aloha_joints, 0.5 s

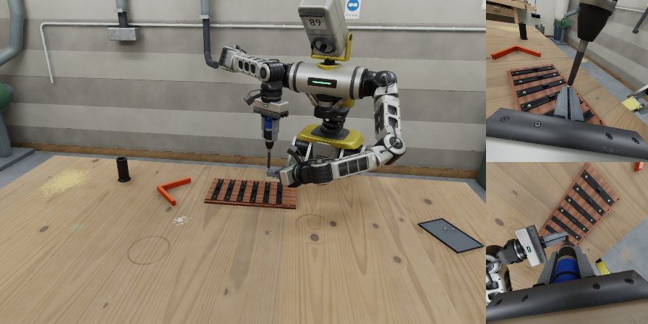R joints 109 16 -101 80 -71 89 77, 479 -40 224, -1 0 -100, -26 -97 0, 32. L joints 54 20 -59 63 -56 72 -86, 483 -28 91, -25 -91 -32, -97 26 0, 2. Torso joints 348. Base. Camera 1491 454 623, -79 -46 -40, -51 86 1
[0.939, 0.350, -1.026, 1.094, -0.980, 1.248, -1.498, 0.02, 1.905, 0.276, -1.757, 1.388, -1.234, 1.546, 1.337, 0.29, 0.348, 0.000, 0.000, 0.000]

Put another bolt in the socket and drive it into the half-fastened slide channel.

[0.939, 0.351, -1.026, 1.096, -0.979, 1.247, -1.498, 0.00, 1.891, 0.281, -1.765, 1.402, -1.247, 1.527, 1.344, 0.20, 0.348, 0.000, 0.000, 0.000]
